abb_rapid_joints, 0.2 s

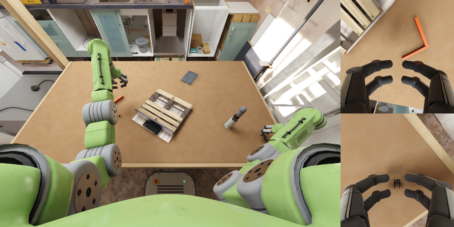R joints 56 -1 74 23 38 -113 117, 355 -603 781, 3 -4 -100, -71 -70 0, 28, tips 18 -22 130, 18 22 131, -18 22 130, -18 -22 131. L joints 13 31 53 28 49 -132 -38, 653 325 926, 12 2 -99, -28 96 -1, 17, tips 18 17 131, 18 -17 131, -18 -17 131, -18 17 131. Torso joints 638. Base. Head 0 58. Camera 103 -1 1470, 53 0 -85, 0 -100 0
T_ROB_R: MoveAbsJ [56.2,-0.9,73.6,22.9,37.8,-113.4,116.6], vmax, fine, tool0;
T_ROB_R: g_MoveTo 28.2;
T_ROB_R: Set_thumb [18.4,-22.4,130.4];
T_ROB_R: Set_index [18.4,21.8,130.8];
T_ROB_R: Set_middle [-18.4,22.3,130.2];
T_ROB_R: Set_ring [-18.4,-21.8,130.7];
T_ROB_L: MoveAbsJ [12.8,31.0,52.9,27.7,48.5,-131.8,-37.7], vmax, fine, tool0;
T_ROB_L: g_MoveTo 17.5;
T_ROB_L: Set_thumb [18.4,16.6,130.5];
T_ROB_L: Set_index [18.4,-16.9,130.7];
T_ROB_L: Set_middle [-18.4,-16.7,130.8];
T_ROB_L: Set_ring [-18.4,16.9,130.7];
Set_torso [637.8];
Set_base [0.0,0.0,0.0];
Set_head [0.0,57.9];

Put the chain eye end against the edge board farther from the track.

T_ROB_R: MoveAbsJ [56.2,-0.4,71.5,23.0,36.6,-111.1,115.4], vmax, fine, tool0;
T_ROB_R: Set_thumb [18.4,-22.8,130.4];
T_ROB_R: Set_index [18.4,21.9,130.6];
T_ROB_R: Set_middle [-18.4,21.7,130.6];
T_ROB_R: Set_ring [-18.4,-21.7,130.7];
T_ROB_L: g_MoveTo 17.9;
T_ROB_L: Set_thumb [18.4,16.7,130.5];
T_ROB_L: Set_index [18.4,-17.3,130.9];
T_ROB_L: Set_middle [-18.4,-16.9,130.9];
T_ROB_L: Set_ring [-18.4,17.2,130.8];
Set_base [0.1,0.1,0.0];
